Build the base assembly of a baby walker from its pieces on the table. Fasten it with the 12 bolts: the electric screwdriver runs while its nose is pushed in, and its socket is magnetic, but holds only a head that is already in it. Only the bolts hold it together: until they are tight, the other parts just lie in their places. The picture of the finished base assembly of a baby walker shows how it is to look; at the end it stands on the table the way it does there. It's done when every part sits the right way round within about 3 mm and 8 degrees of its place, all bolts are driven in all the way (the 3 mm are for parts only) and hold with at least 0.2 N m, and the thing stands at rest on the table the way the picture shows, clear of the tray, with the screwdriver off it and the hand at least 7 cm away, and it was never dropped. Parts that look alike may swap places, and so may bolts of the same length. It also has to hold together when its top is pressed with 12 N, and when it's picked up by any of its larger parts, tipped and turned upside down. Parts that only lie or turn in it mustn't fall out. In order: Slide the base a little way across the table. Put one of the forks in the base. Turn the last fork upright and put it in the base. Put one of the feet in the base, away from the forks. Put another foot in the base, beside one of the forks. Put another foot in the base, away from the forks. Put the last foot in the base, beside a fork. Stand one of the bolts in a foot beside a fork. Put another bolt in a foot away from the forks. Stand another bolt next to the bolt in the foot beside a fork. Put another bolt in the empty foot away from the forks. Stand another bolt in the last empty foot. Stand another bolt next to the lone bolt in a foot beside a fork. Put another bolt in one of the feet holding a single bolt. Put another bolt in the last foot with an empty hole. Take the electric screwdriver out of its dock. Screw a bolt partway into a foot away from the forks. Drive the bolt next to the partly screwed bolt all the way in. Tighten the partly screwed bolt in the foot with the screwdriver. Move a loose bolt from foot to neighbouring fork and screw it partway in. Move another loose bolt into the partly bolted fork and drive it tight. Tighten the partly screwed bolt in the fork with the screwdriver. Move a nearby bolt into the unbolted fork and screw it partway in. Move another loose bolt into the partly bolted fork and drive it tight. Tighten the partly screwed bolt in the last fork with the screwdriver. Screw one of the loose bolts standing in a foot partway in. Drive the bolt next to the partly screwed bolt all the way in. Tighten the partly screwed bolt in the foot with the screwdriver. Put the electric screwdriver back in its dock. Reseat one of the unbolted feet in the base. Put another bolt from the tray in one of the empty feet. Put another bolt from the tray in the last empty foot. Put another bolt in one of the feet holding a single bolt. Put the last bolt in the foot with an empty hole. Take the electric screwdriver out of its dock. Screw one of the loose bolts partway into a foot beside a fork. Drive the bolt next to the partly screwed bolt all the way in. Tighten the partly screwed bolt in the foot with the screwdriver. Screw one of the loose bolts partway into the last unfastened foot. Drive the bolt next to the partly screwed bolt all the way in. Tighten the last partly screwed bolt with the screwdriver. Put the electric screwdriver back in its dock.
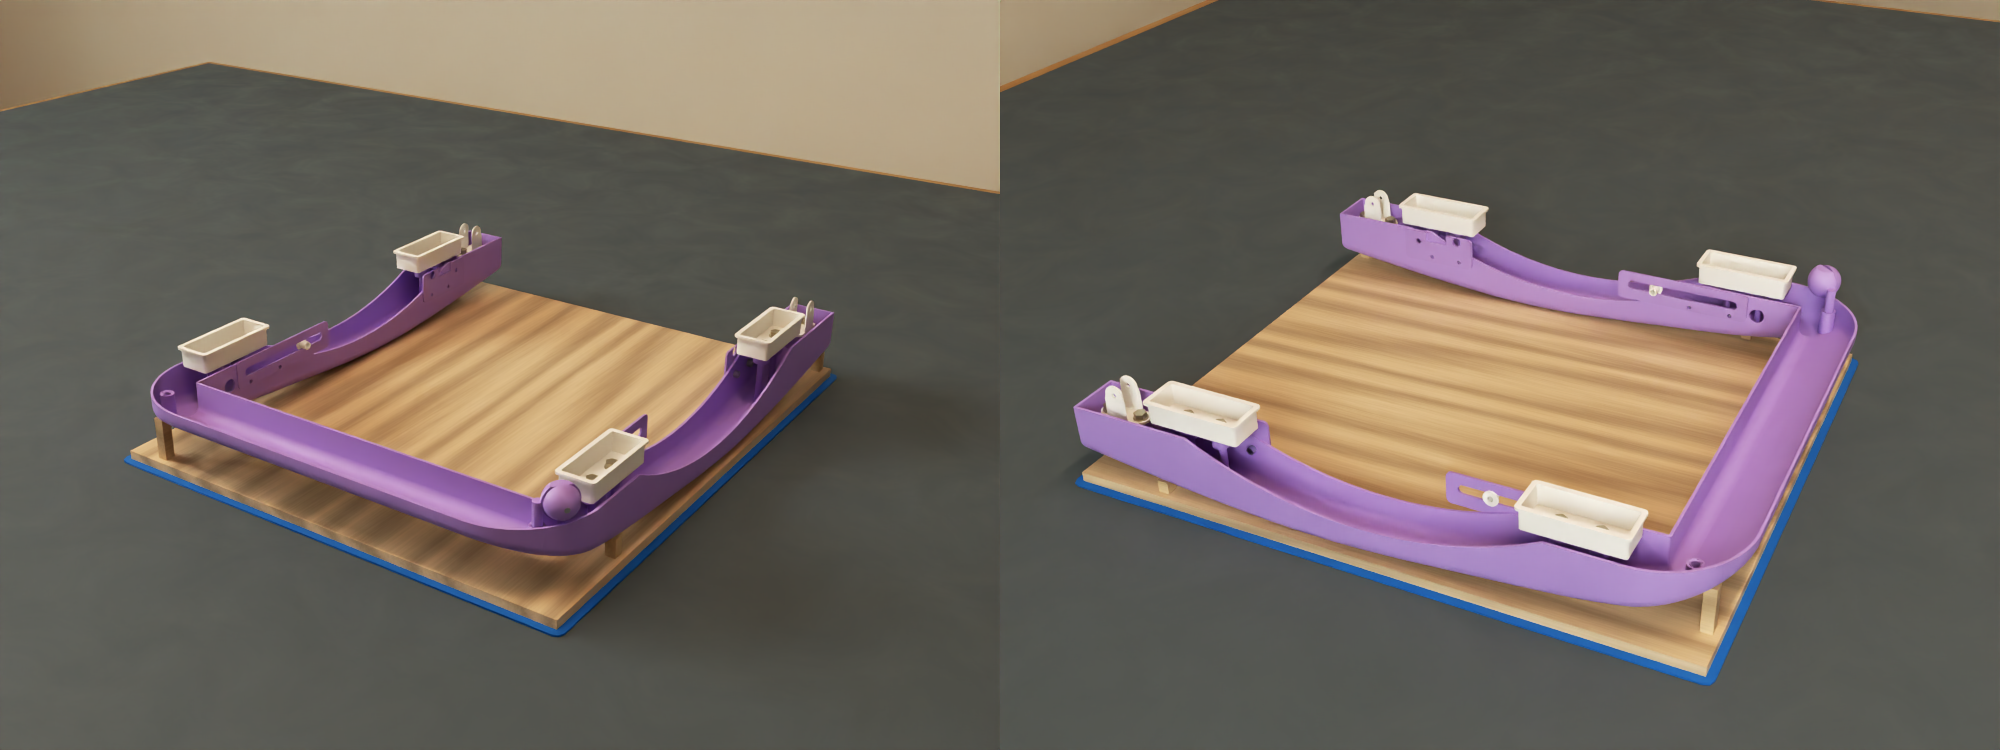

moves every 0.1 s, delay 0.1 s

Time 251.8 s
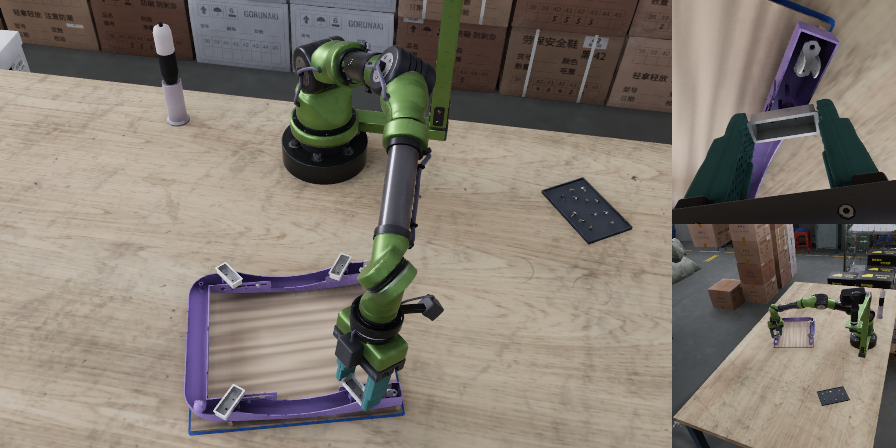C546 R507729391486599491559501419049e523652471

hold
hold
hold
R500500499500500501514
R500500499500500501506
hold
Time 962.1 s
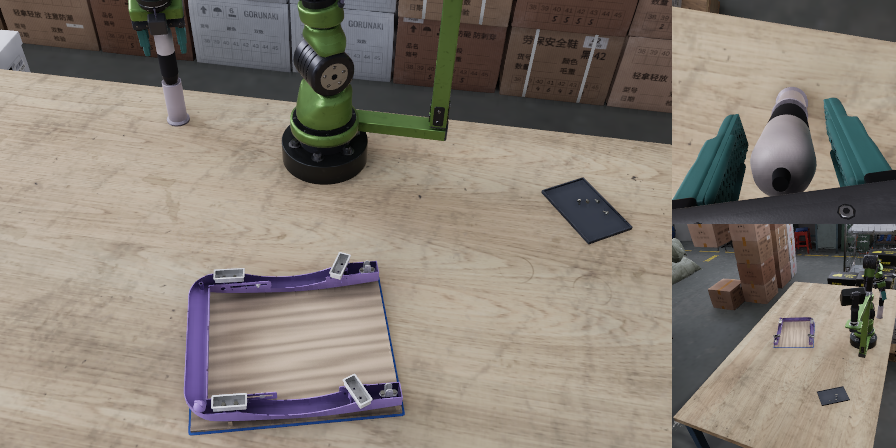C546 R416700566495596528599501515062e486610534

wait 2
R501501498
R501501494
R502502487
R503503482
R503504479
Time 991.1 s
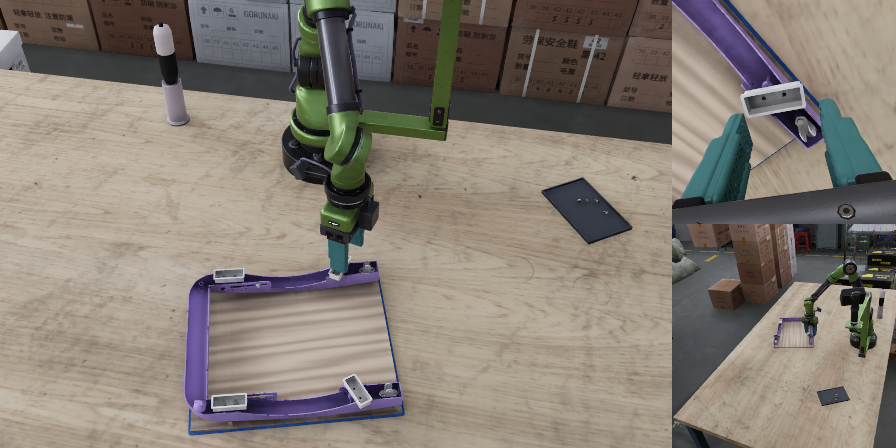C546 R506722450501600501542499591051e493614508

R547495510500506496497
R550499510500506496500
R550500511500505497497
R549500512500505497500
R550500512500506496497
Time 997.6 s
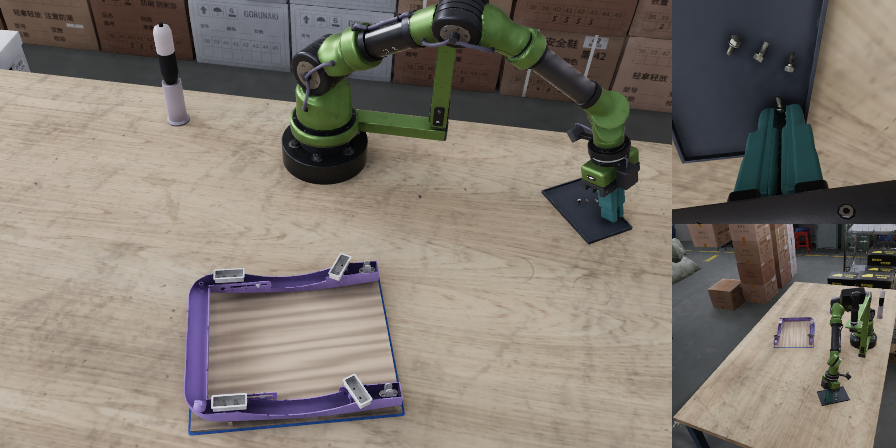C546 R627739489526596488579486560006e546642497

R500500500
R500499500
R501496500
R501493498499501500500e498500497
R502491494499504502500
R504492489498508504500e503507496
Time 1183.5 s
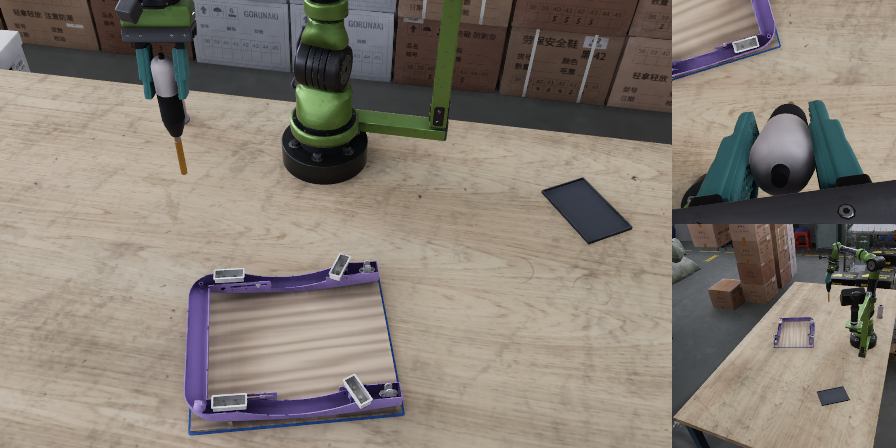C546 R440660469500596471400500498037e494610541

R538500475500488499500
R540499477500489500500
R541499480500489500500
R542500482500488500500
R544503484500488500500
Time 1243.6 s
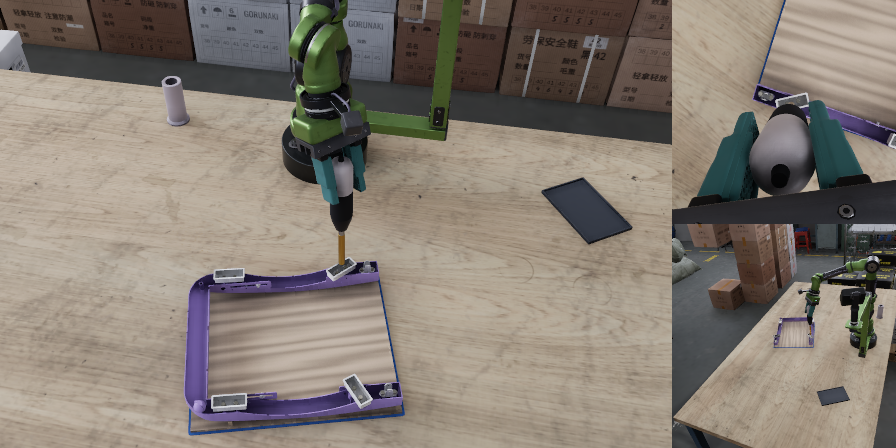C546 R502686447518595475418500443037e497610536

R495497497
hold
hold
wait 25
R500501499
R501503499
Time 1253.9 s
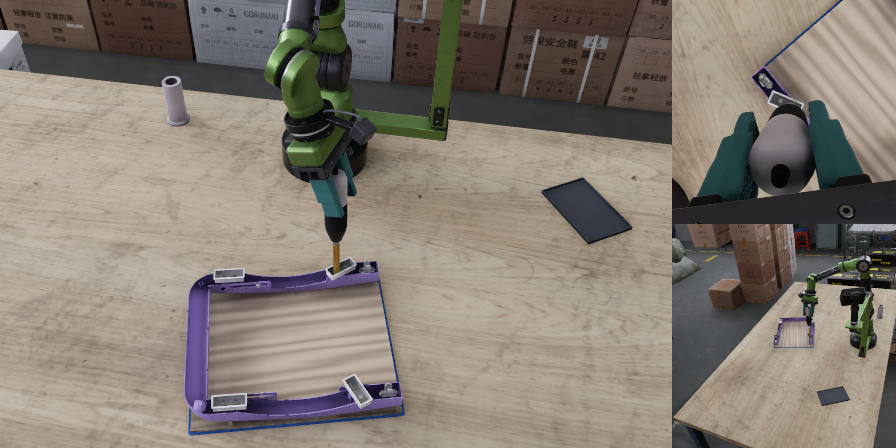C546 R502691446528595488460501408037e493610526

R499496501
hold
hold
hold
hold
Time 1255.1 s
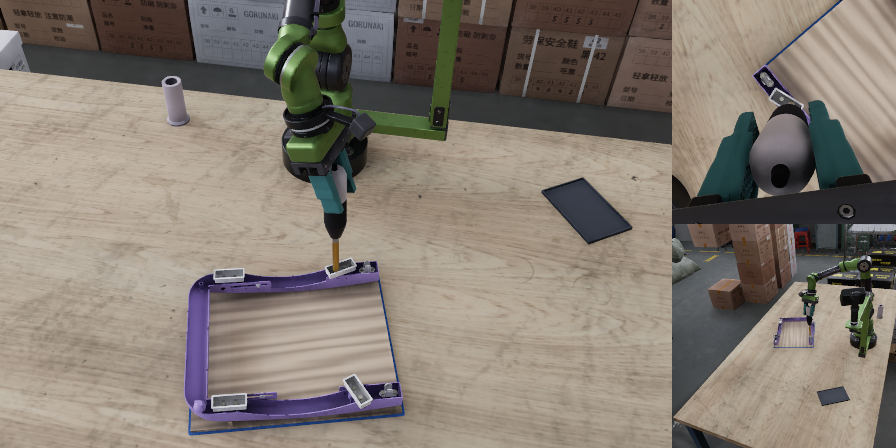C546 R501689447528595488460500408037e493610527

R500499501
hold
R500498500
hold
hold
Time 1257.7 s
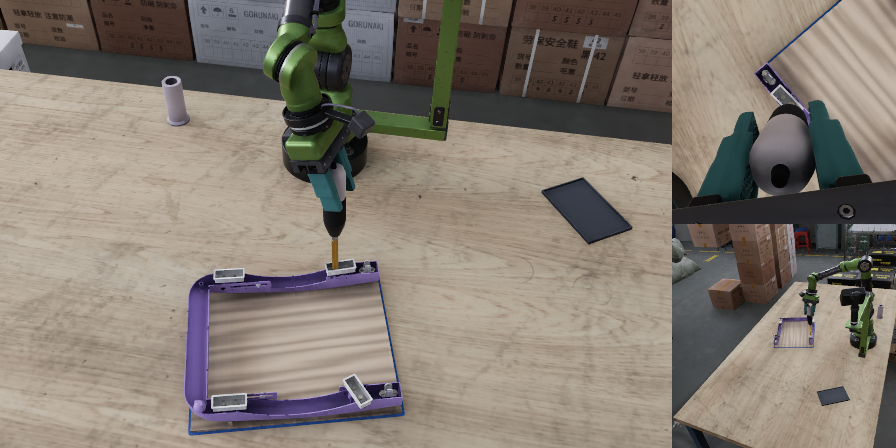C546 R501689448528595488460500408037e494610528

hold
hold
hold
hold
hold
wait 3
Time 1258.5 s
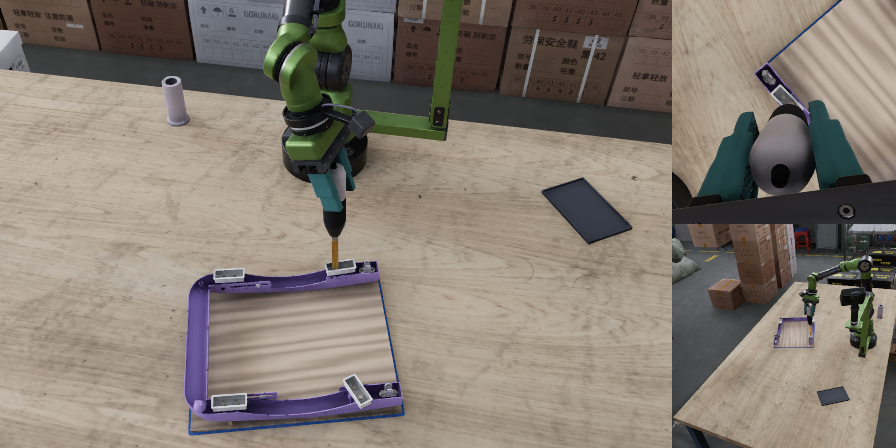C546 R501689448528595488460500408037e494610528

hold
hold
hold
hold
hold
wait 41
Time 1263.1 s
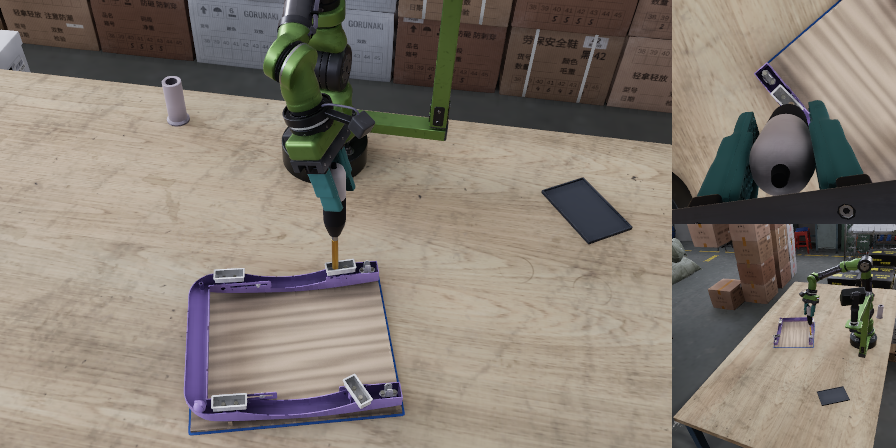C546 R501689448528595488460500408037e494610528

hold
hold
hold
hold
hold
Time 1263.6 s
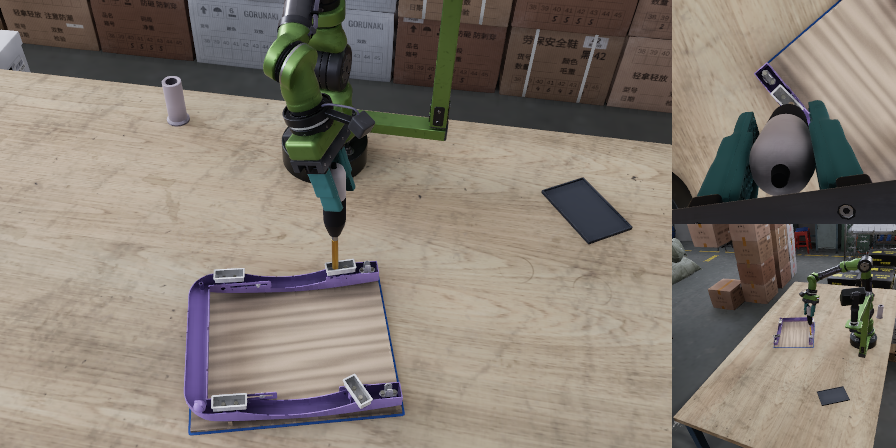C546 R501689448528595488460500408037e494610528

hold
hold
hold
hold
hold
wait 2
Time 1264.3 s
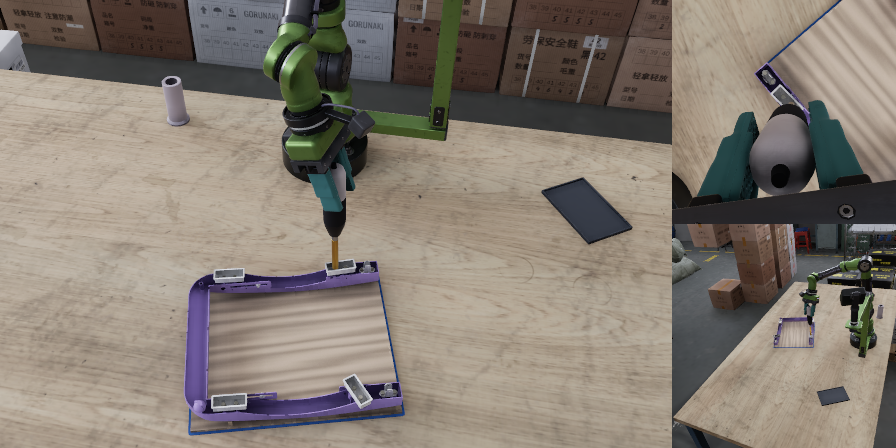C546 R501689448528595488460500408037e494610528

hold
hold
hold
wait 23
R499499500
hold
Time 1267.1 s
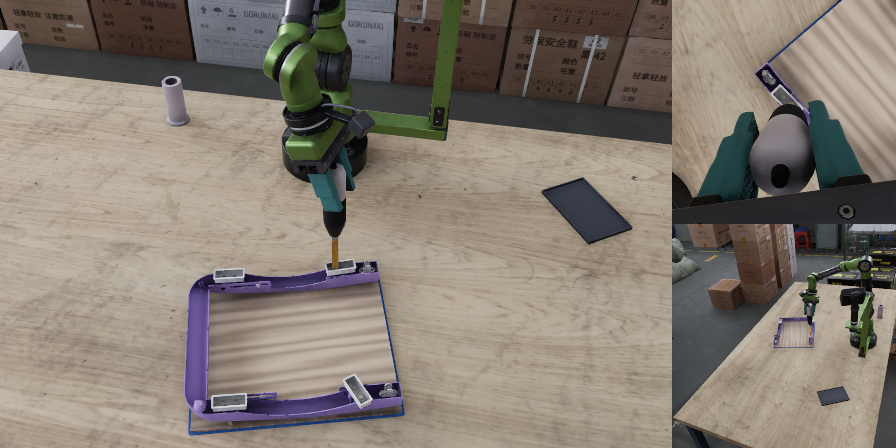C546 R501689448528595488460500408037e494610528

R499500500
hold
hold
R500500501
hold
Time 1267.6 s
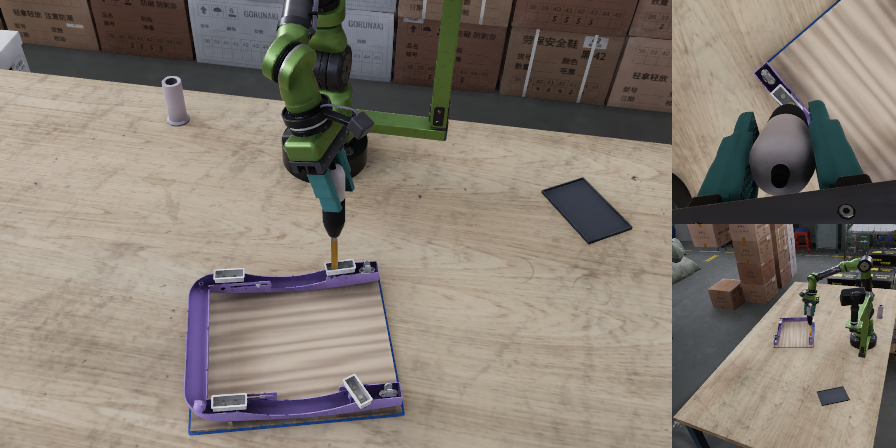C546 R501690448528595488460501408037e494610527

R500500500
hold
hold
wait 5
R499500500
hold
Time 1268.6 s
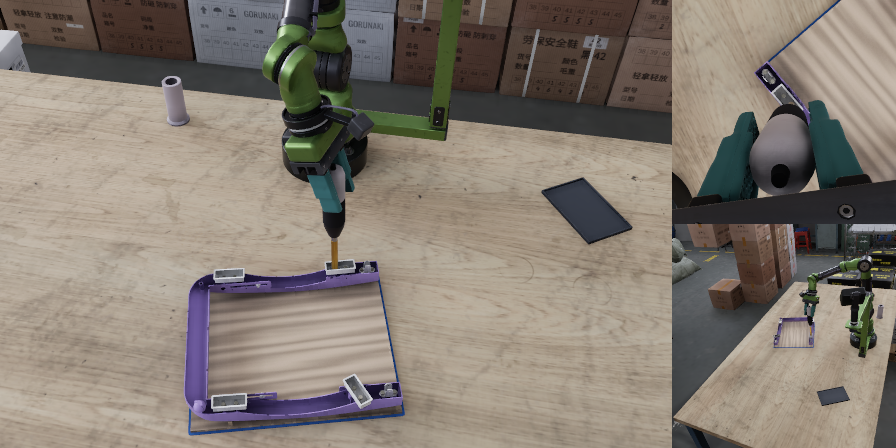C546 R501690448528595488460501408037e494610527

hold
hold
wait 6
R500500501
hold
R501500502
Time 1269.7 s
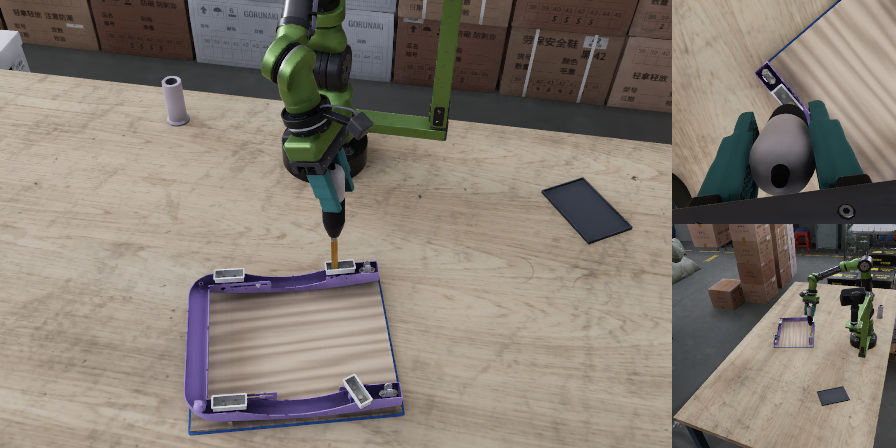C546 R501690448529595488460500408037e494610528

R501500503
hold
hold
hold
R500500500
R499501499
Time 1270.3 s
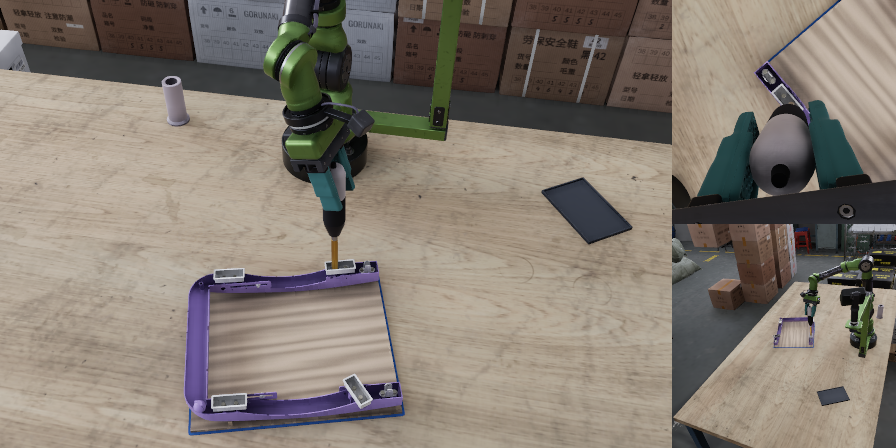C546 R501690448528595487460499408037e494610529

hold
hold
hold
R500500500
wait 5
R500501500
hold
R500503500
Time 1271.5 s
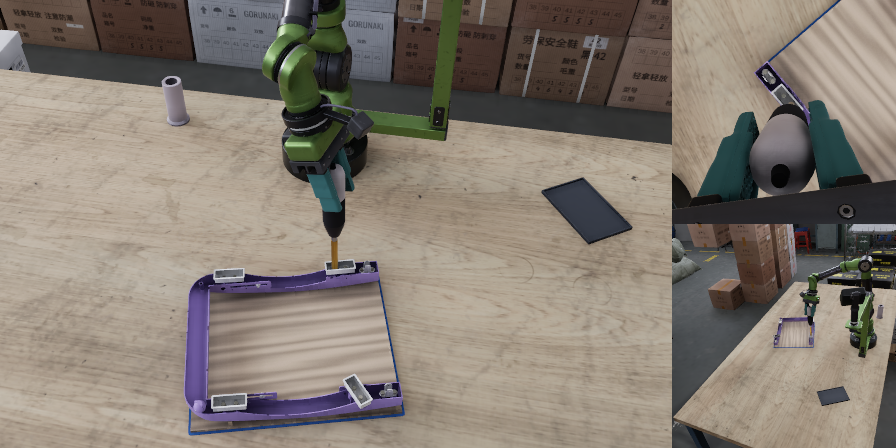C546 R501690448529595488460500408037e494610528

R500504500
R499504500
R499505500
R500505501
R500505501
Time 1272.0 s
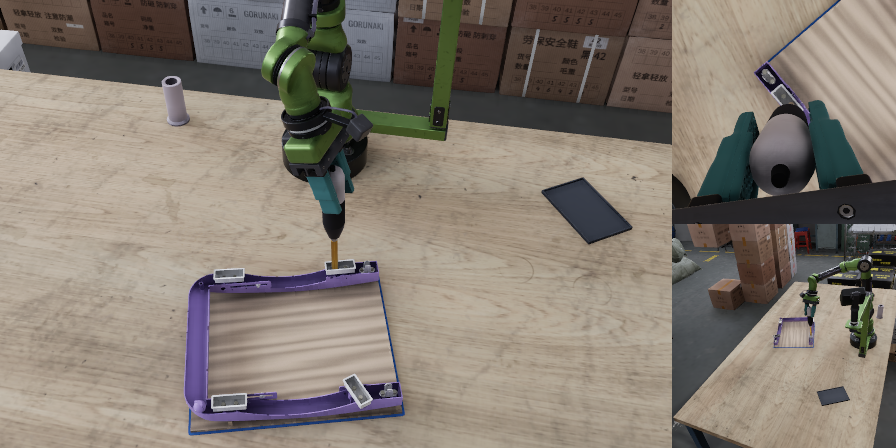C546 R501691448529595488460501408037e494610527

R500505500
R500506500
hold
hold
hold
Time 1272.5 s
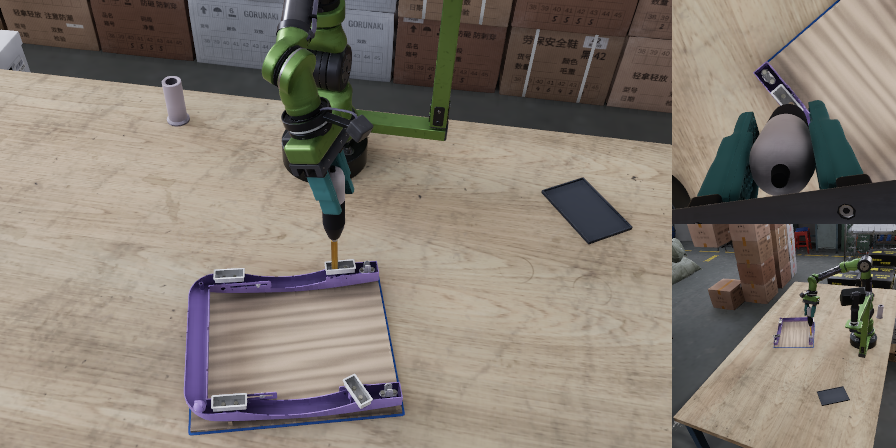C546 R501691448529595488460501408037e493610527

hold
hold
hold
hold
hold
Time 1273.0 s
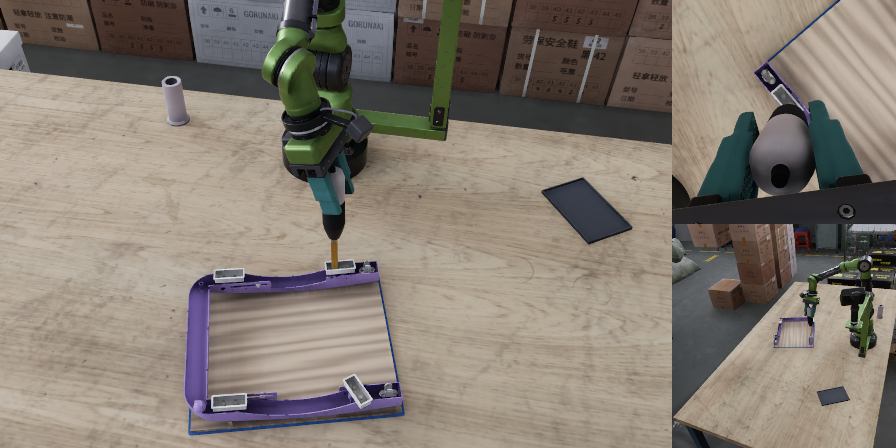C546 R501691448529595488460501408037e493610527

hold
hold
hold
hold
hold
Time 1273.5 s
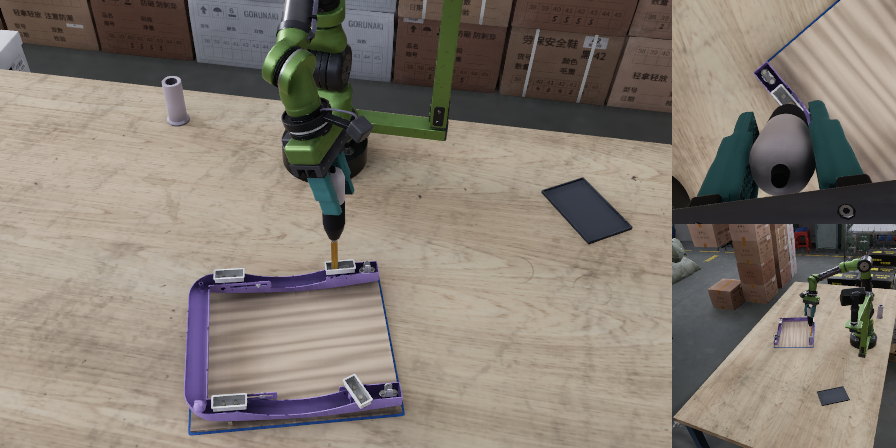C546 R501692448529595488460501408037e493610527

hold
hold
hold
hold
hold
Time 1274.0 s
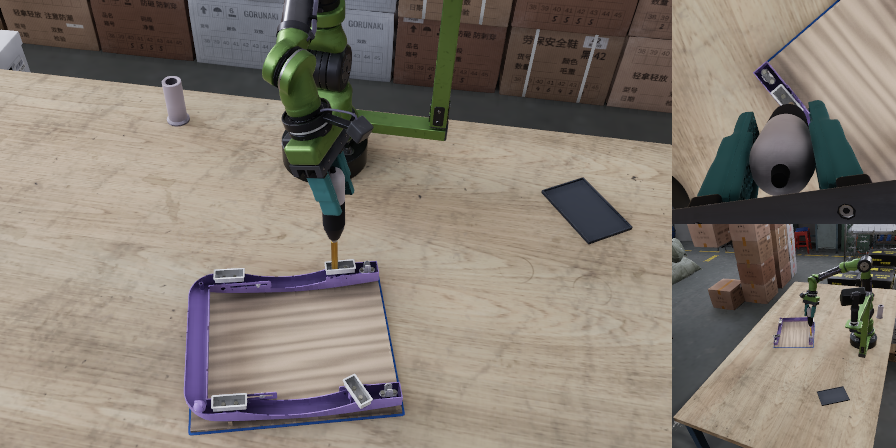C546 R501692448529595488460500408037e493610527

hold
hold
hold
hold
hold
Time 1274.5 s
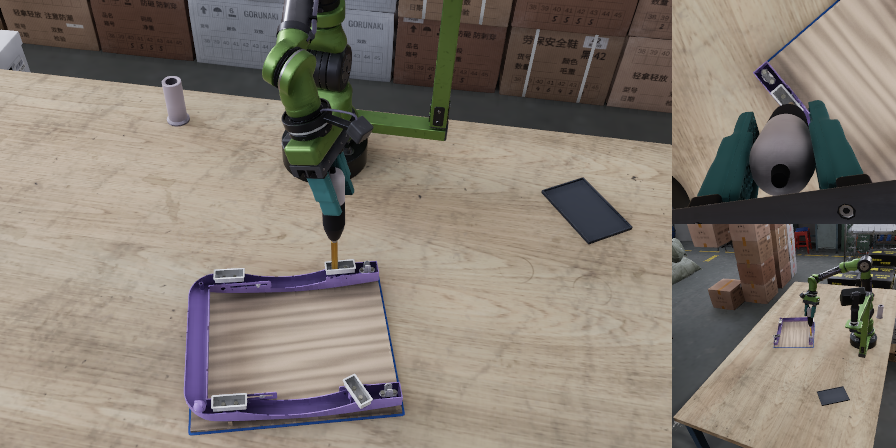C546 R501692448529595488460500408037e493610527

hold
hold
hold
hold
hold
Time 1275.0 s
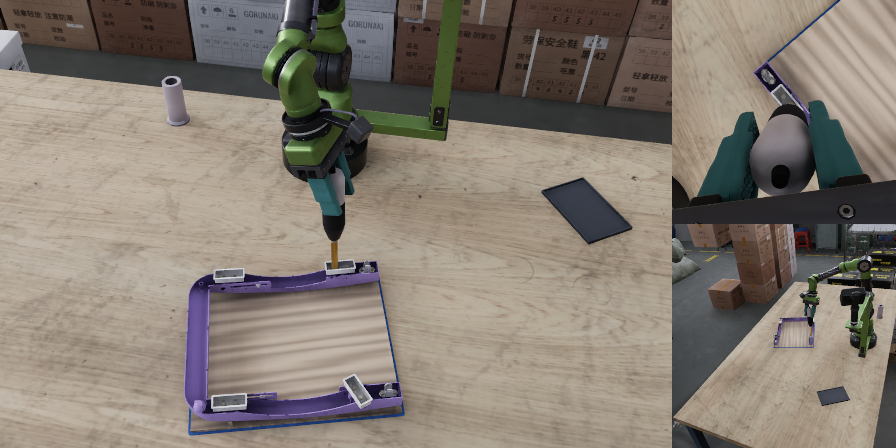C546 R501692448529595488460500408037e493610527

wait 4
R500502501
R500500501
R500497500
R499494500
R499494500
R500493500
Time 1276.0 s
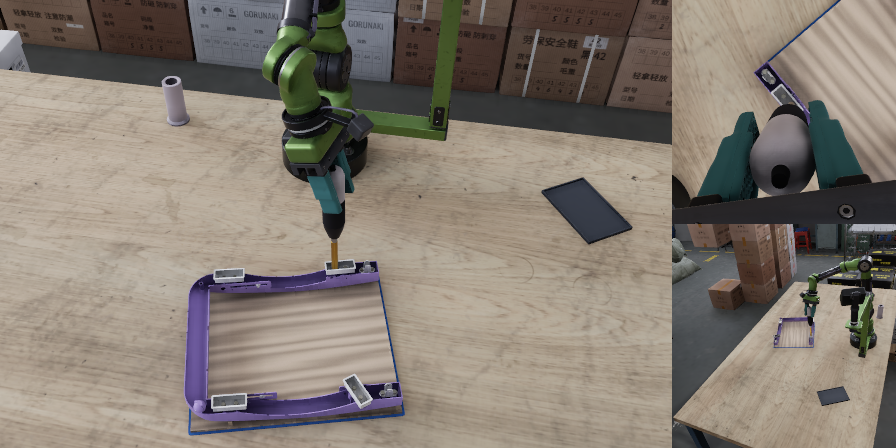C546 R501691448529595488460500408037e494610528

R502496500
R504498500
R507499501
R509499501
R508498501
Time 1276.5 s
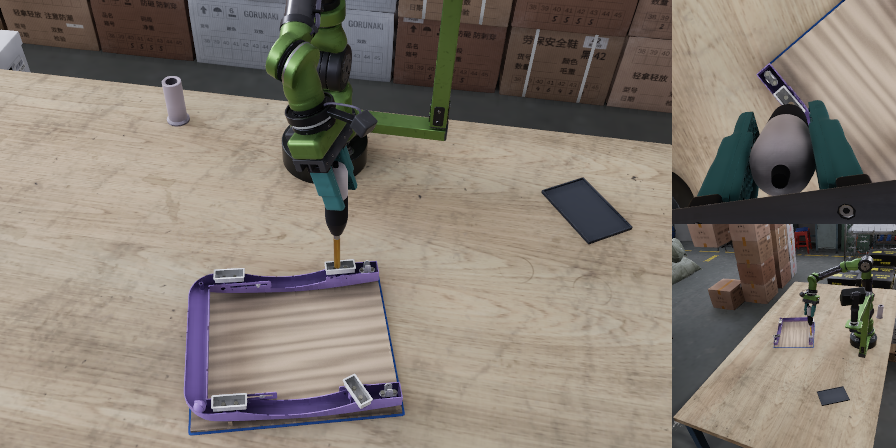C546 R502689448528595488460501408037e494610528

R506498501
R503499501
hold
R500499500
hold
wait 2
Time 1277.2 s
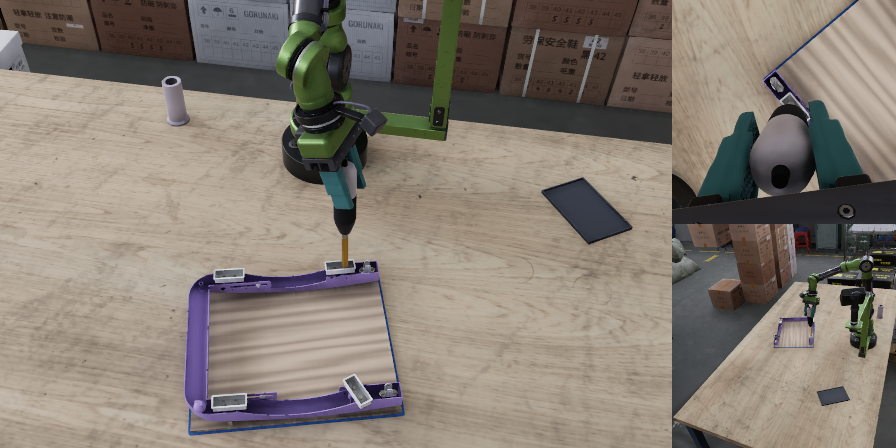C546 R505689449528595488460501408037e494610529

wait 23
R499499500500500499500
hold
hold
hold
hold
hold
hold
hold
R499499500499500500500
R499499500499500499500
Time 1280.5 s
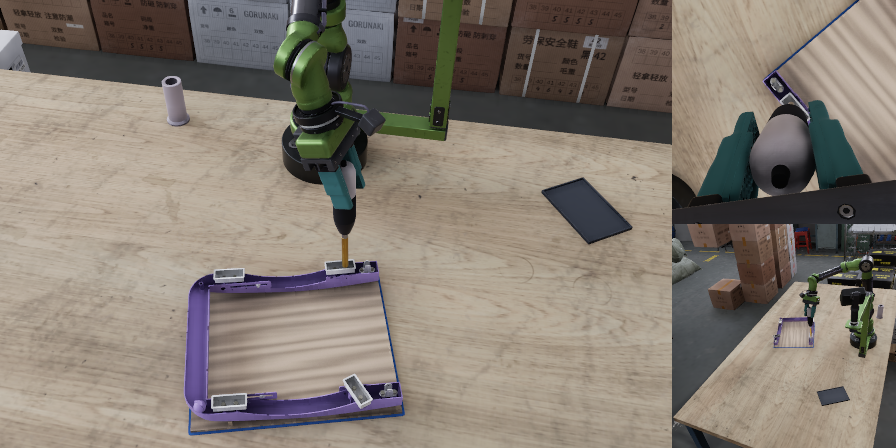C546 R505689449529595488460501408037e494610529

R499499500
hold
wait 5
R500500500
hold
R500501500
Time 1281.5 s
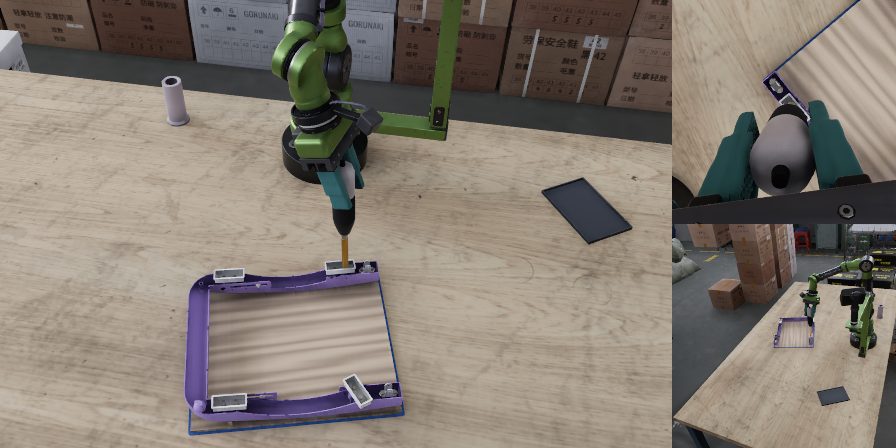C546 R505689449530595487460500408037e494610529

R500502500
R500502500
R500504500
R500504500
R500504500
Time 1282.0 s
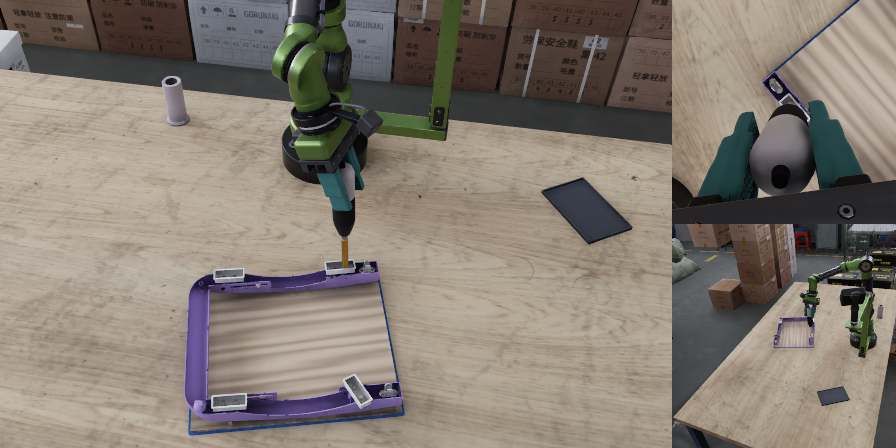C546 R505690448530595487460501408037e494610529

R500505500
R501506500
R501506500
R501506501
R500506501
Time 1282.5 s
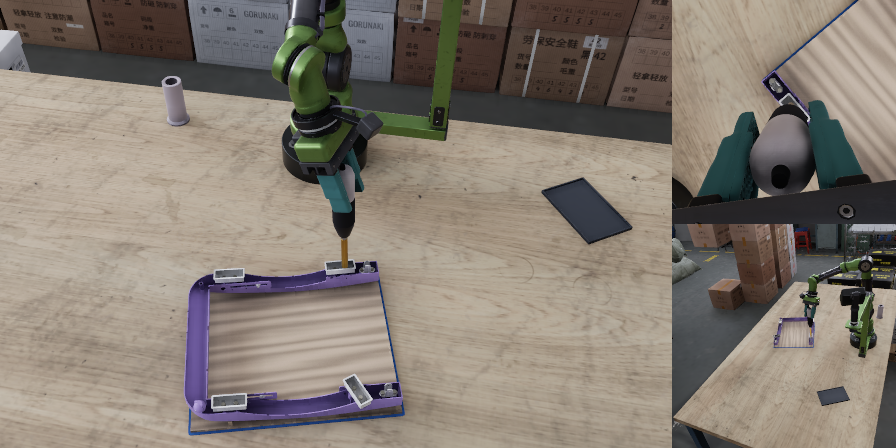C546 R505691448530595488460501408036e494610528

hold
hold
hold
hold
hold
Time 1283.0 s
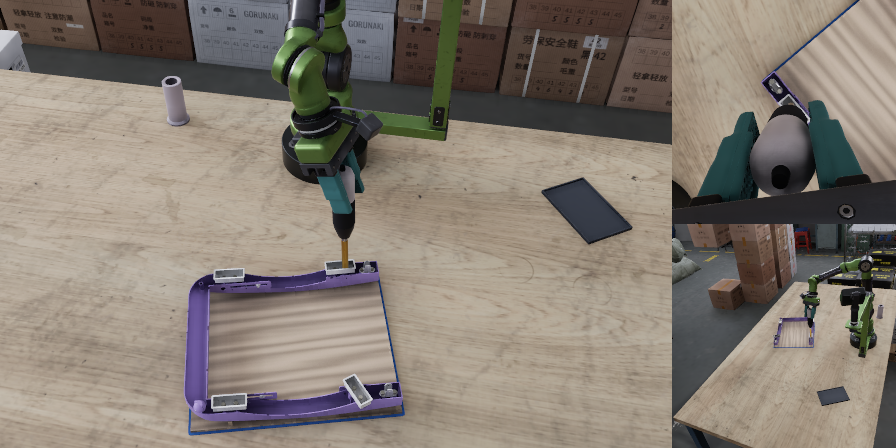C546 R505691448530594487460500408037e494610528

hold
hold
hold
hold
hold
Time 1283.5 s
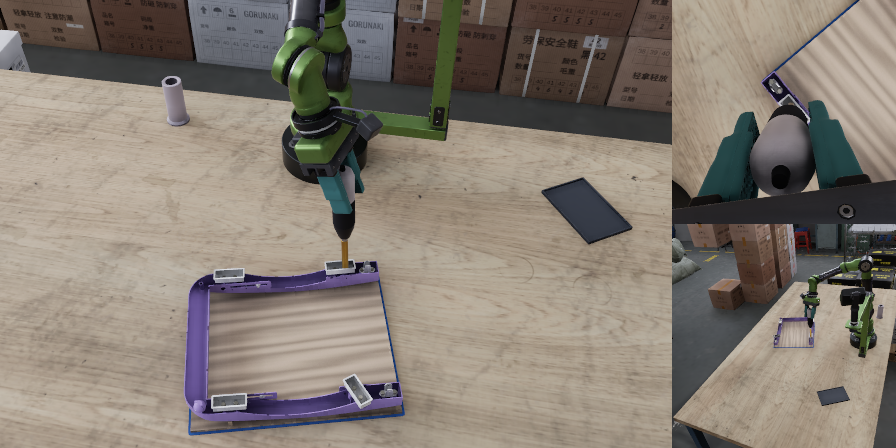C546 R505691448530594487460500408037e494610528

hold
hold
hold
hold
hold
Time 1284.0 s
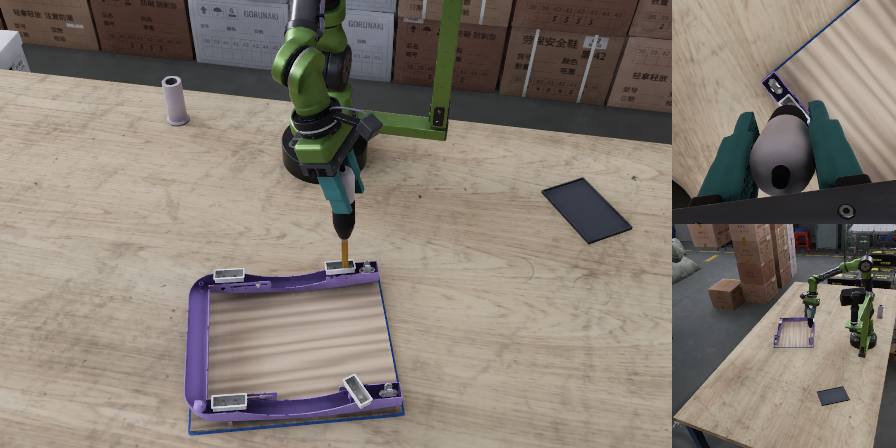C546 R505692448530594487460500408037e494610528

hold
hold
R499504500
hold
hold
